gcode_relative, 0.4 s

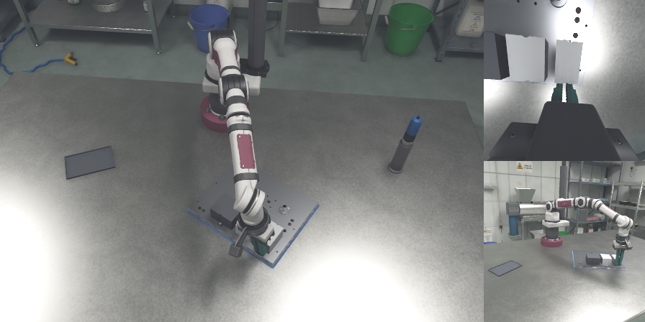R 530 163 38, -9 13 -99, 51 86 6, 6. Camera 1034 167 965, -65 -7 -76, -10 99 0

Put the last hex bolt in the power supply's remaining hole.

G91 G1 X-0.8 Y-0.8 Z-3.3 A-0.5 B-0.6 C0.0 S0.0
